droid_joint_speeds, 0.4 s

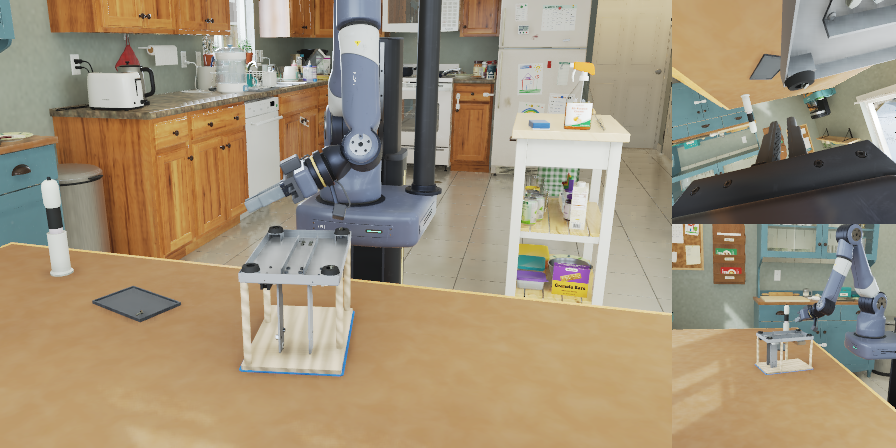R joints -20 36 120 -80 66 -27, 418 -82 205, 34 -84 -43, 93 38 0, 12. Torso joints 512. Base. Camera 1422 395 484, -92 -29 -28, -30 95 0

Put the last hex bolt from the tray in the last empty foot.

[0.56, 0.16, -0.60, 0.88, 0.12, -0.40, 0.85, 0.000, 0.000, 0.000, 0.000]
